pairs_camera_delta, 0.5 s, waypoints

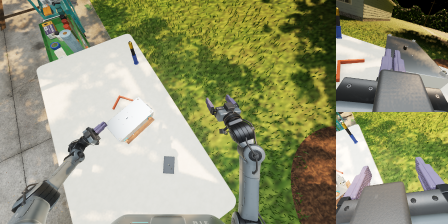R 249 -61 641, -15 -68 72, 99 -16 6, 94. L -406 80 813, 71 -68 17, 69 65 -31, 6. Base. Head 0 69. Camera 1759, 0 -36 -93

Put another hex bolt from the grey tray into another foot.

R: position x=+0 y=+0 z=+0 rotation rx=+0.0 ry=+0.0 rz=+0.0 | L: position x=+1 y=+1 z=+2 rotation rx=-0.3 ry=-0.2 rz=+0.0 grip=+12 | base forward=+0 left=+0 turn_left=+0.0 | head pan=-0.1 tilt=+0.0
